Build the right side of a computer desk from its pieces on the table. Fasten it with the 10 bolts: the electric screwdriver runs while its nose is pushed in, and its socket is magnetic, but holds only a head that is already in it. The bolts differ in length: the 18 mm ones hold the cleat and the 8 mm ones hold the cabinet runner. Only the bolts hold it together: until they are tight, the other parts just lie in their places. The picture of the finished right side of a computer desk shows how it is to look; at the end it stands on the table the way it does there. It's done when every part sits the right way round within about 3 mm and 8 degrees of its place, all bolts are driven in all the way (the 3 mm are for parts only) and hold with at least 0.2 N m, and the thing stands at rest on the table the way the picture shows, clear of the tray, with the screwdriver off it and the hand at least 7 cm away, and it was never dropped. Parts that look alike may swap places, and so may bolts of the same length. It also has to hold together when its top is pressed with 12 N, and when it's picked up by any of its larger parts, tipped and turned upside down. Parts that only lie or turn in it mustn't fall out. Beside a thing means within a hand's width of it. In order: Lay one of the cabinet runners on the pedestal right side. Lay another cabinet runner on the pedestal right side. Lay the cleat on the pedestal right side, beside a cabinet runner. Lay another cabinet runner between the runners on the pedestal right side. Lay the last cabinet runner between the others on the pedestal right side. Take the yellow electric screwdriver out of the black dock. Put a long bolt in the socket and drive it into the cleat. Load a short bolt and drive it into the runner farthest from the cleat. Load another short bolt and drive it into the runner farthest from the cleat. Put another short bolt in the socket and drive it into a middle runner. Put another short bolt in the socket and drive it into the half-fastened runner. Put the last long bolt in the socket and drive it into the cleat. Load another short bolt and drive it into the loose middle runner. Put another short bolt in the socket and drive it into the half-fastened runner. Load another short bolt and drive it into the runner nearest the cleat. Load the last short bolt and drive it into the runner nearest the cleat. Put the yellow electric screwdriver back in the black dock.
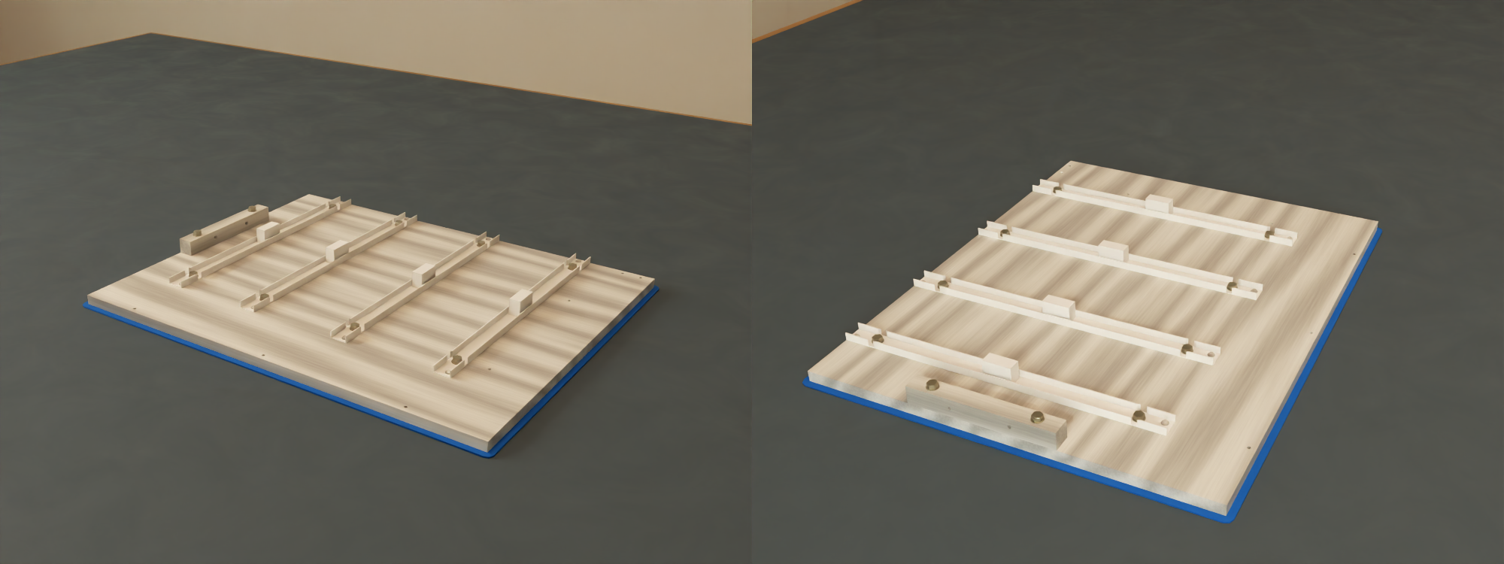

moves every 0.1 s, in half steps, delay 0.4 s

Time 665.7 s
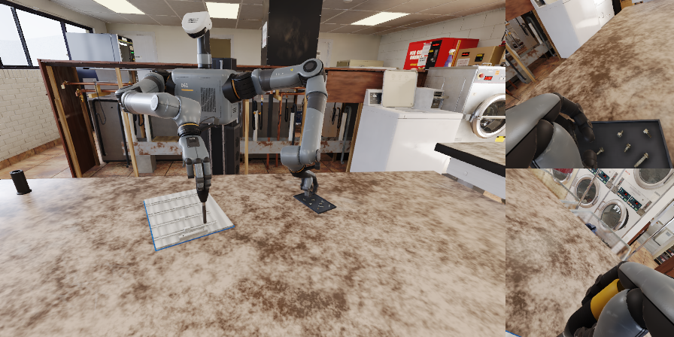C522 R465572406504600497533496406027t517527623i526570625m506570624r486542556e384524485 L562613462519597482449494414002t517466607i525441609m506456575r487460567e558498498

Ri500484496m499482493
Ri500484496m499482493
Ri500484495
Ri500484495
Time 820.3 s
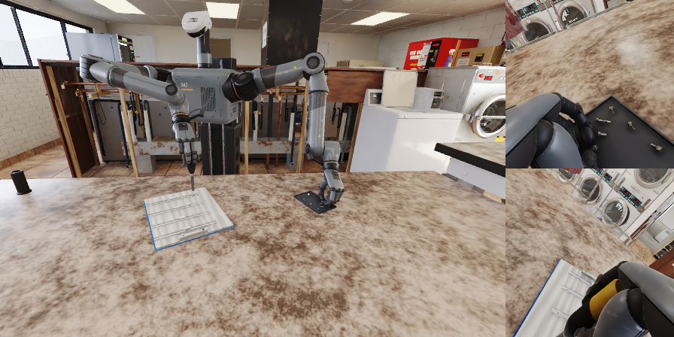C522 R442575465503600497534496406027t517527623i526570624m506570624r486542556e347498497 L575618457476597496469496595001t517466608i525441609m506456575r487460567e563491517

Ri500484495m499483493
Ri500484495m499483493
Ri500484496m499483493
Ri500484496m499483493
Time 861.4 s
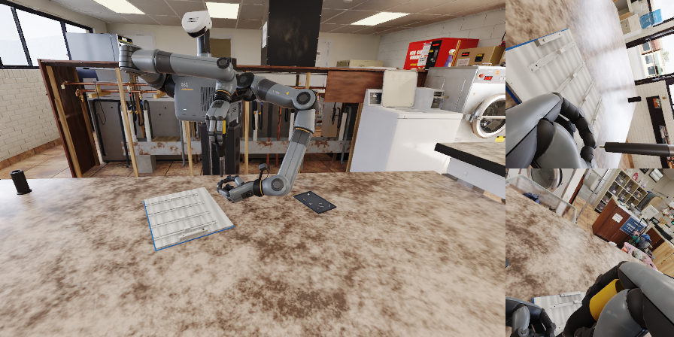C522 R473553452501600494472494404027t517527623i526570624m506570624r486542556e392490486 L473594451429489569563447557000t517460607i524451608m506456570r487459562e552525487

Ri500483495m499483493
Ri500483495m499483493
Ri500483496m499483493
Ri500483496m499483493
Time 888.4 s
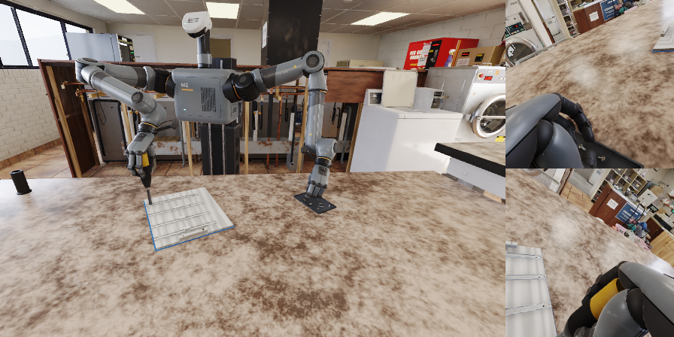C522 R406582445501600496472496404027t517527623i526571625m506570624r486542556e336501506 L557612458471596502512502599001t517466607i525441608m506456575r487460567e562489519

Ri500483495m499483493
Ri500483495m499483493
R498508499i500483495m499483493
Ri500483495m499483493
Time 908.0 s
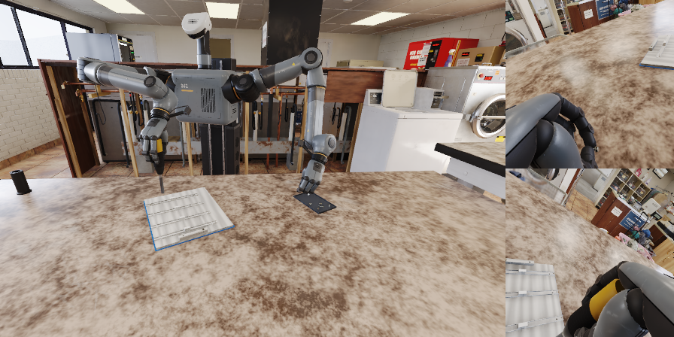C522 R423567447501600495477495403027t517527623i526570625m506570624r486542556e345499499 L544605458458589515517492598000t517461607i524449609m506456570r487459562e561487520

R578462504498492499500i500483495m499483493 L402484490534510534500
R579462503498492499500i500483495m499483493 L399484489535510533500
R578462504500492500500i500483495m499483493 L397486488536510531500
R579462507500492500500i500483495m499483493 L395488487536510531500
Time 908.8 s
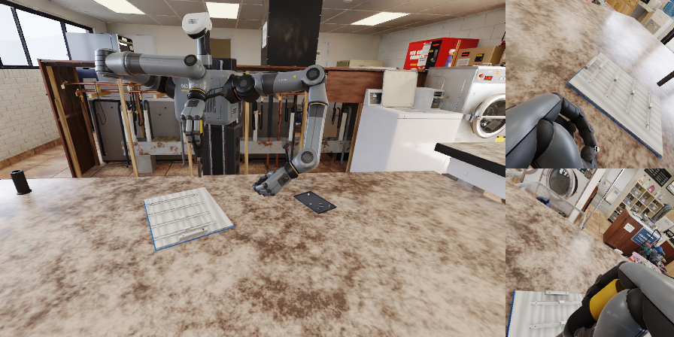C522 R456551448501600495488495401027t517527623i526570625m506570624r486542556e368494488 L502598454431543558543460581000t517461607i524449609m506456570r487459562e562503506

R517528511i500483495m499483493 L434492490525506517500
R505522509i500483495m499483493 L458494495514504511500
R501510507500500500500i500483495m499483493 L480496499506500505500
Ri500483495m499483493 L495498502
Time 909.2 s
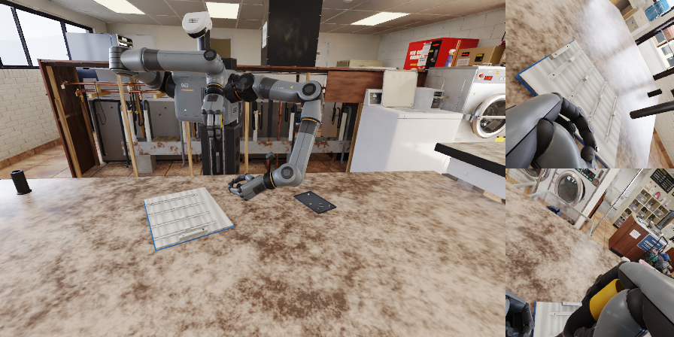C522 R471548450502600495492495400027t517527623i526570625m506570624r486542556e382491486 L481595452430510571558450564000t517461607i524449609m506456570r487459562e558518494

Ri500483495m499483493
Ri500483495m499483493
Ri500483495m499483493
Ri500483495m499483493
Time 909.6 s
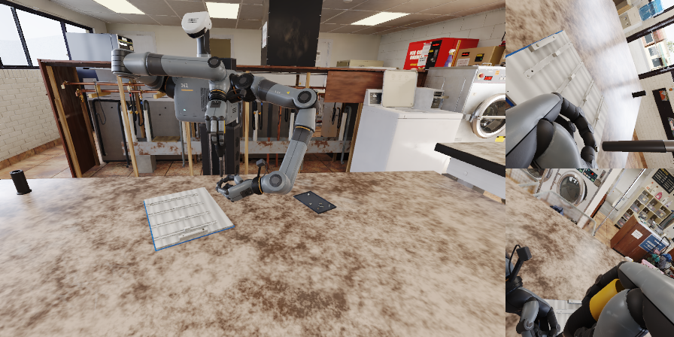C522 R473553452502600495492495400027t517527623i526570625m506570624r486542556e385493485 L473593451432497573563448558000t517461607i524449609m506456570r487459562e553524488

Ri500483495m499483493
Ri500483495m499483493
Ri500483495m499483493
Ri500483495m499483493
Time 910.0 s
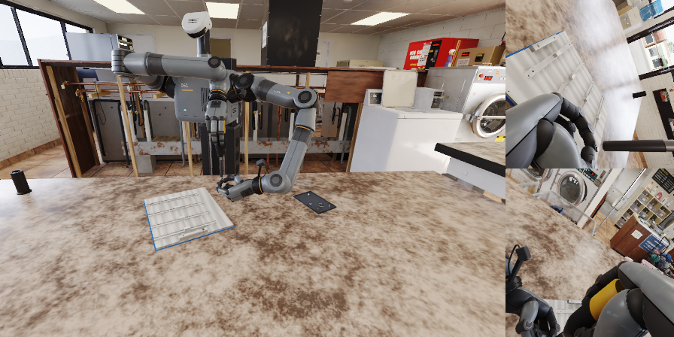C522 R473553452502600495492495400027t517527623i526570625m506570624r486542556e385493485 L473593451431497573563449558000t517461607i524449609m506456570r487459562e553524488

Ri500483495m499483493
Ri500483495m499483493
Ri500483495m499483493
Ri500483495m499483493
Ri500483495m499483493
Ri500483495m499483493
Ri500483495m499483493
Ri500483495m499483493
Ri500483495m499483493
Ri500483495m499483493
Ri500483495m499483493
Ri500483495m499483493
Ri500483495m499483493
Ri500483495m499483493
Ri500483495m499483493
Ri500483495m499483493
Ri500483495m499483493
Ri500483495m499483493
Ri500483495m499483493
Ri500483495m499483493
Ri500483495m499483493
Ri500483495m499483493
Ri500483495m499483493
Ri500483495m499483492
Ri500483495m499483492
Ri500483495m499483493
Ri500483495m499483493
Ri500483495m499483493
Ri500483495m499483493
Ri500483495m499483493
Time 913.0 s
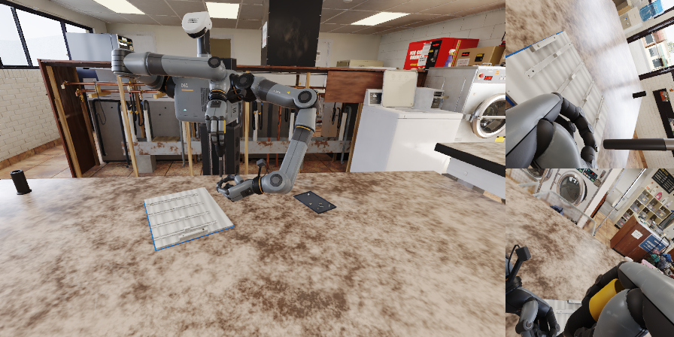C522 R473553452502600495492495400027t517527623i526570624m506569623r486542556e385493485 L473593451431497573563449558000t517461607i524449609m506456570r487459562e553524488

R503500504i500483495m499483493
R505504504i500483495m499483493
R505506504i500483495m499483493
R503506504i500483495m499483493
R500504500i500483495m499483493
R500502500i500483495m499483493
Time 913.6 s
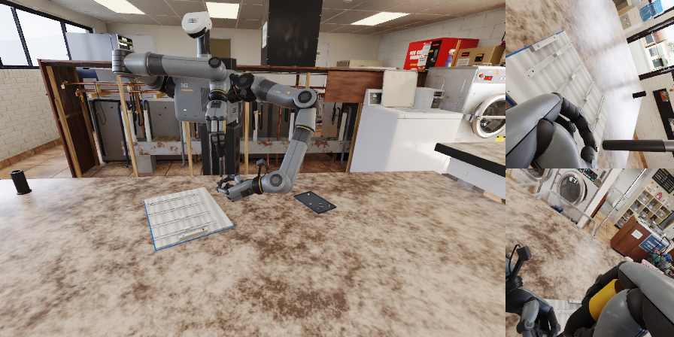C522 R473553452502600495492495400027t517527623i526570624m506569623r486542556e385494485 L473593451431497573563448558000t517461607i524449609m506456570r487459562e553524488

R500500500i500483495m499483493
R500500500i500483495m499483493
R500498500500498500500i500483495m499483493
R500498504500496500500i500483495m499483493
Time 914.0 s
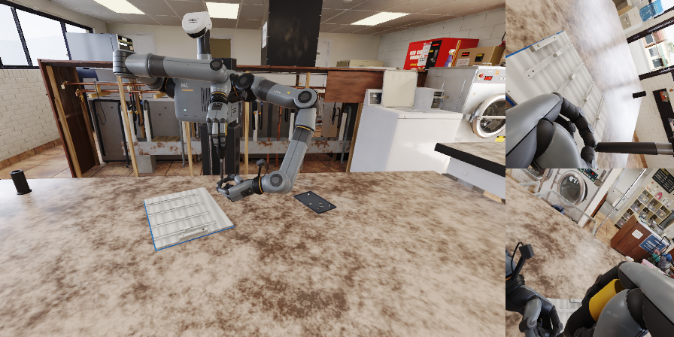C522 R474555452502600495492495400027t517527623i526570624m506569623r486542556e386494485 L473593451431497573563448558000t517461607i524449609m506456570r487459562e553524488

R497498505500494500500i500483495m499483493
R493498501500494500500i500483495m499483493e488508501
R495498497500496500500i500483495m499483493
R502498496500498500500i500483495m499483493
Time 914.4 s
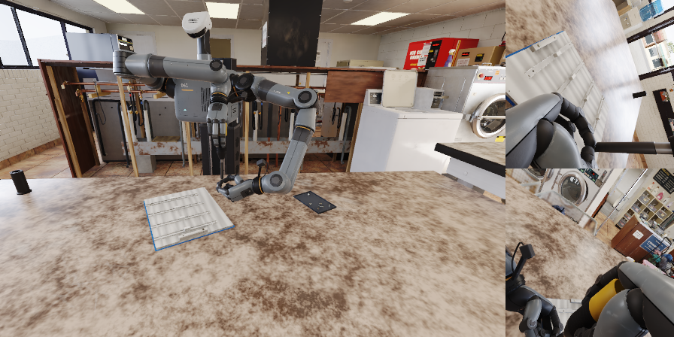C522 R474555452502600495493495400027t517527623i526570624m506569623r486542556e386494485 L473593451431497573563448558000t517461607i524449609m506456570r487459562e553524488

R504498500i500483495m499483493
R501498507i500483495m499483493
R497498505500502500500i500483495m499483493 L499498502
R496498498500504500500i500483495m499484493
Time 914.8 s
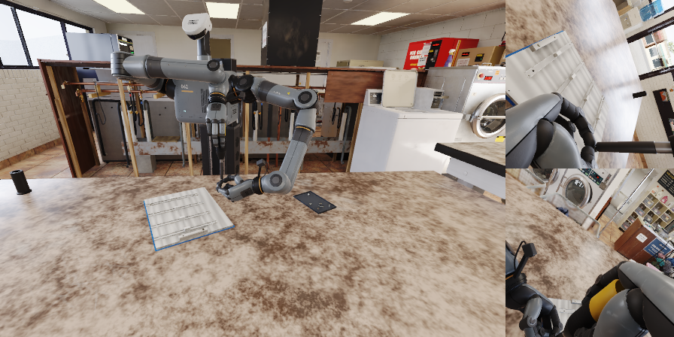C522 R473555452502600495497495400027t517527623i526570624m506569623r486542556e384495485 L473593451431497573563448558000t517461607i524449609m506456570r487459562e554525489

R500498496500506500500i500483495m499484493
R503498499500508500500i500483495m499483493
R503498504500508500500i500483495m499483493
R499500506498506499500i500483495m499483494
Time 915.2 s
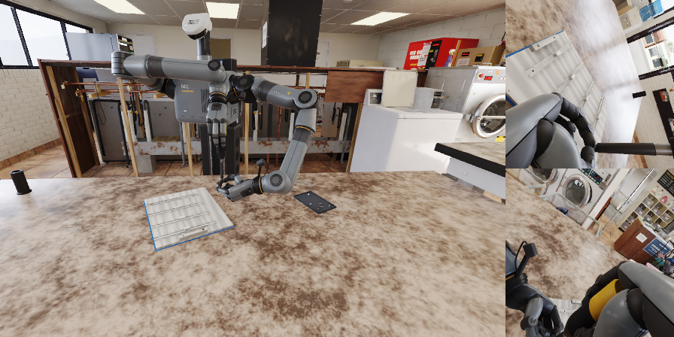C522 R473555452502600495496495400027t517527623i526570624m506569623r486542556e384495485 L473593451431497573563449558000t517461607i524449609m506456570r487459562e554525488

R496500503498506499500i500483495m499484494
R495500497i500483495m499484494
R499500497500504500500i500483495m499483493
R504500500i500483495m499483493
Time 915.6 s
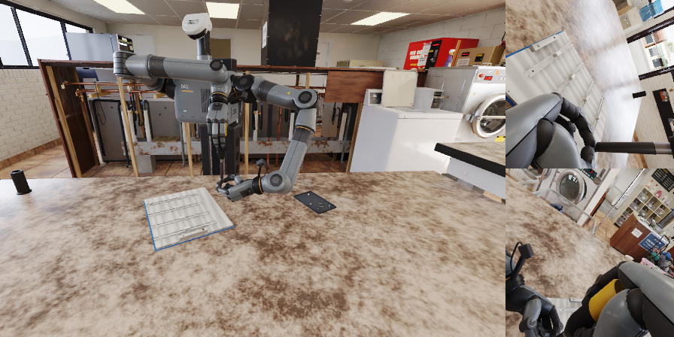C522 R474555452502600494490495401027t517527623i526570624m506569623r486542556e386495485 L473593451431497573563449558000t517461607i524449609m506456570r487459562e554525488

R503500504i500483495m499483493
R496498505i500483495m499483493
R496498500500498500500i500483495m499483493
R498498495500496500500i500483495m499483493
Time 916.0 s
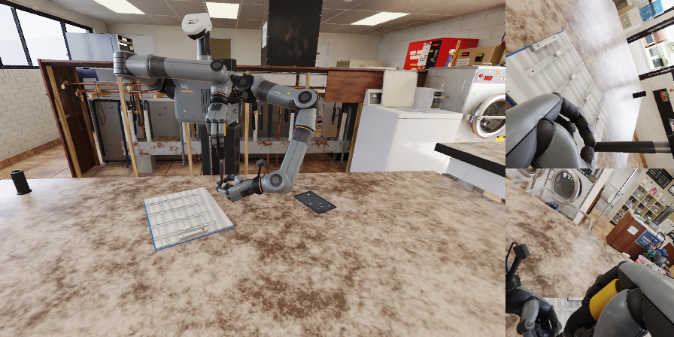C522 R473555452502600494487495401027t517527623i526570624m506570624r486542556e386495485 L473593451431497573563448558000t517461607i524449609m506456570r487459562e554525488

R501500498500494500500i500483495m499483493
R503500504500494500500i500483495m499483493 L500500500
R502500505500496500500i500483495m499483493
R499498502500498500500t505533487i500483495m499483493
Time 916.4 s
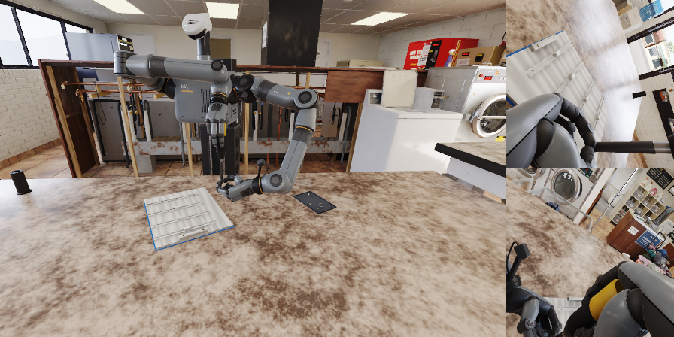C522 R473555452502600494489495401027t517527623i526570624m506570624r486542556e386495485 L473593451431497573563448558000t517461607i524449609m506456570r487459562e554525488

R499496502i500483495m499483493
R499492502i500483495m499483493
R501488503i500483495m499484494
R500486500i500483495m499484494
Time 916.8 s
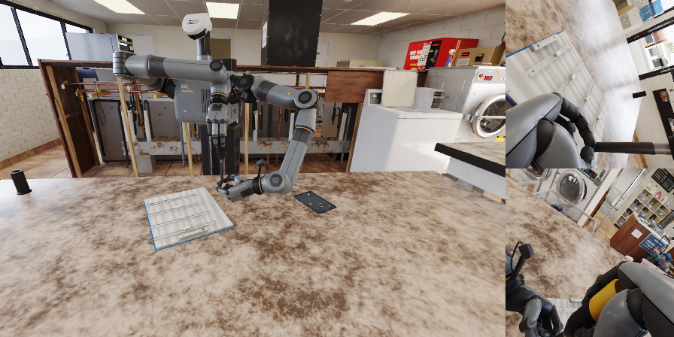C522 R473555452502600494492495400027t517527623i526570624m506570624r486542556e386495485 L473593451431497573563449558000t517461607i524449609m506456570r487459562e554525488

R498484499t504533487i500483495m499484494
R496484498i500483495m499484493
R495488496i500483495m499484493
R495494496i500483495m499484493
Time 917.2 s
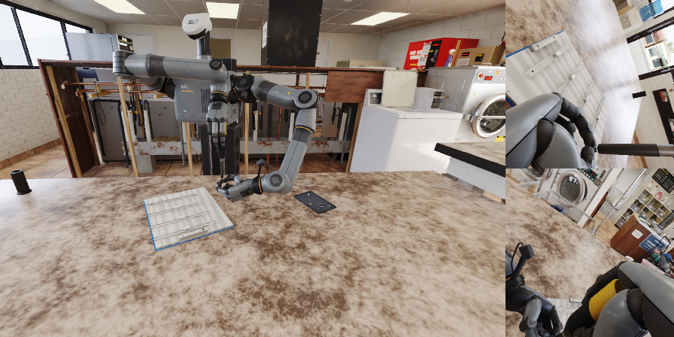C522 R474554452502600495492495400027t518527623i526570624m506569624r486542556e385494485 L473593451431497573563449558000t517461607i524449609m506456570r487459562e554525488

R496496498i500483495m499484494
Ri500483495m499484494
Ri500483495m499484494
Ri500483495m499484494
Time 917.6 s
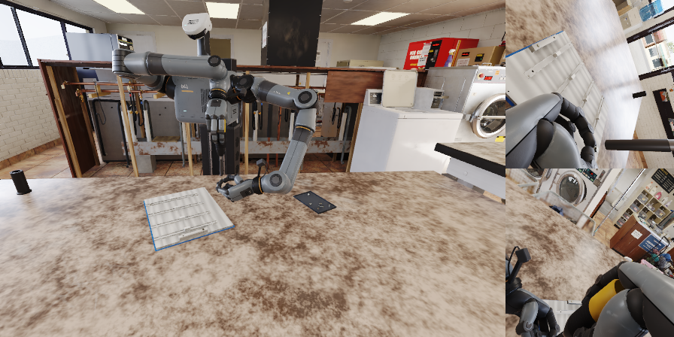C522 R473552451502600495492495400027t517527623i526570624m506569623r486542556e385494485 L473593451431497573563449558000t517461607i524449609m506456570r487459562e554525488

Ri500483495m499484493
Ri500483495m499484493
Ri500483495m499484494
Rt503533487i500483495m499484494
Ri500483495m499484494
Ri500483495m499484493
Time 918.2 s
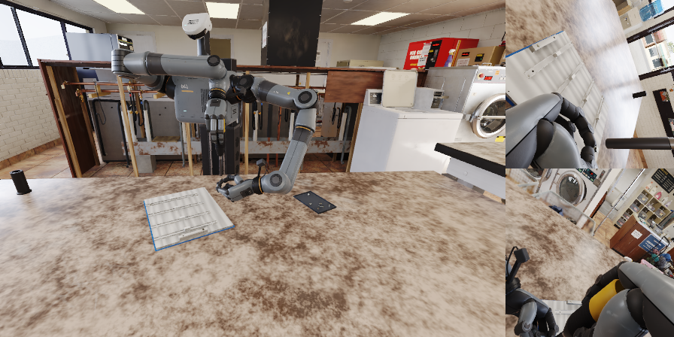C522 R473552451502600495492495400027t517527623i526570624m506569624r486542556e384493485 L473593451431497573563449558000t517461607i524449609m506456570r487459562e554525488

Rt504533487i500483495m499483493
Ri500483495m499483493
Ri500483495m499483493
Ri500483495m499483493
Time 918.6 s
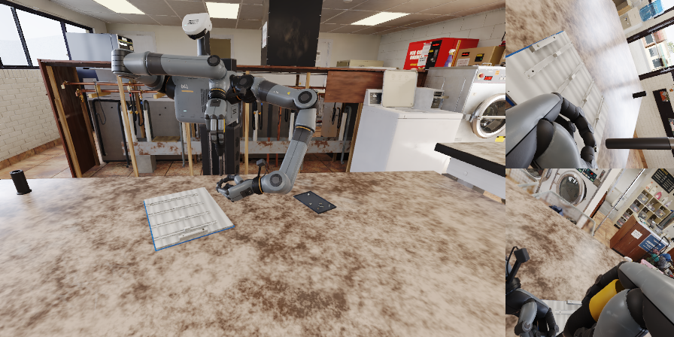C522 R473552451502600495492495400027t517527623i526570624m506570624r486542556e384494485 L473593451431497573563449558000t517461607i524449609m506456570r487459562e554525488

Ri500483495m499483493
Ri500483495m499483493
Ri500483495m499483493
Rt505533487i500483495m499483493
Ri500483495m499483493
Ri500483495m499483493
Ri500483495m499483493
Ri500483495m499484493
Ri500483495m499484493
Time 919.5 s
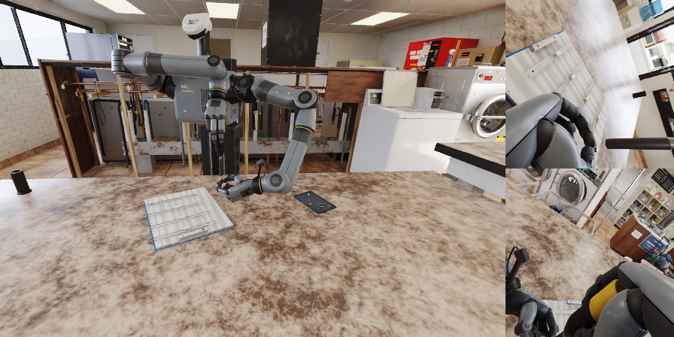C522 R473552451502600495492495400027t517527623i526570624m506570624r486542556e384494485 L473593451431497573563449558000t517461607i524449609m506456570r487459562e554525488

Ri500483495m499484493
Ri500483495m499484494
Ri500483495m499484494
Ri500483495m499484494
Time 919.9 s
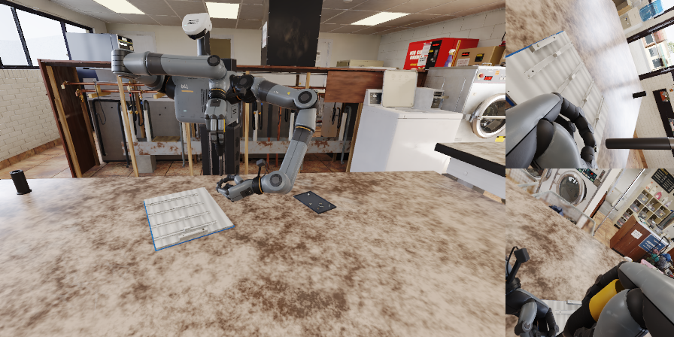C522 R473552451502600495492495400027t517527623i526570624m506569624r486542556e384493485 L473593451431497573563449558000t517461607i524449609m506456570r487459562e554525488

Ri500483495m499484493
Ri500483495m499484493
Ri500483495m499484494
Ri500483495m499484494
Ri500483495m499484494
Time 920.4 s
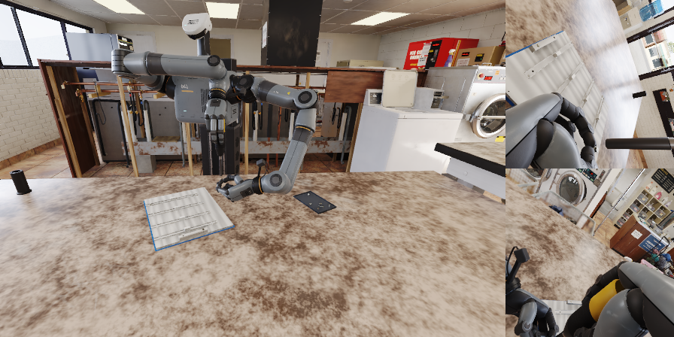C522 R473552451502600495492495400027t517527623i526570624m506570624r486542556e384493485 L473593451431497573563449558000t517461607i524449609m506456570r487459562e554525488

Ri500483495m499484493
Rt504533487i500483495m499484493
Ri500483495m499484494
Ri500483495m499484494
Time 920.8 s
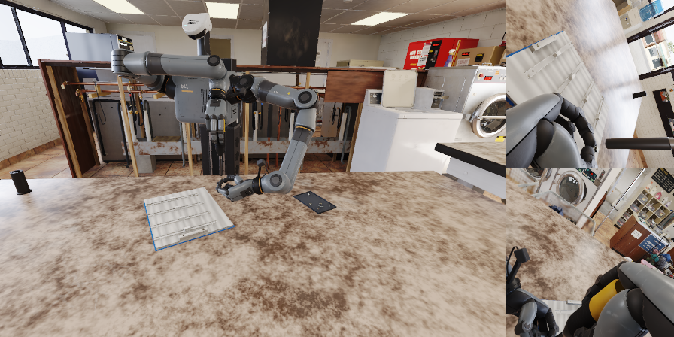C522 R473552451502600495492495400027t517527623i526570624m506570624r486542556e384493485 L473593451431497573563449558000t517461607i524449609m506456570r487459562e554525488

Ri500483495m499484494
Ri500483495m499484493
Ri500483495m499484493
Ri500483495m499484494
Ri500483495m499484494
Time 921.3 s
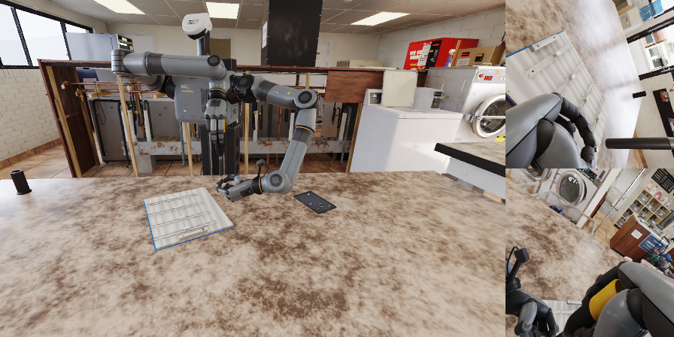C522 R473552451502600495492495400027t517527623i526570624m506570624r486542556e384493485 L473593451431497573563449558000t517461607i524449609m506456570r487459562e554525488

Ri500483495m499484494
Ri500483495m499484494
Ri500483495m499484493
Ri500483495m499484493
